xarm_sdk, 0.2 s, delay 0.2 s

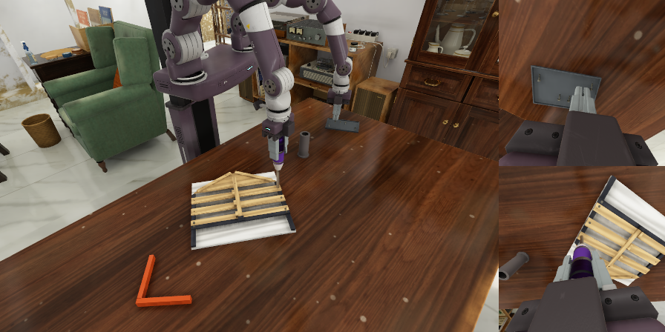R 450 -247 934, 2 0 -100, -15 -99 0, 35. L 481 264 818, 1 -2 -100, -98 -20 -1, 2. Base. Camera 753 -846 1423, -44 64 -63, 84 53 -5
right.set_servo_cartesian([450.0, -246.7, 934.1, -179.8, -1.1, -8.6])
right.set_gripper_position(314)
left.set_servo_cartesian([480.8, 264.2, 818.1, -179.6, -1.5, -78.2])
left.set_gripper_position(16)
base.move(0.0, 0.0, 0.0)

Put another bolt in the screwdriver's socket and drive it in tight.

right.set_servo_cartesian([450.2, -246.6, 936.2, -179.6, -1.1, -8.7])
right.set_gripper_position(0)
left.set_servo_cartesian([480.9, 264.0, 818.1, -179.6, -1.6, -78.2])
left.set_gripper_position(0)
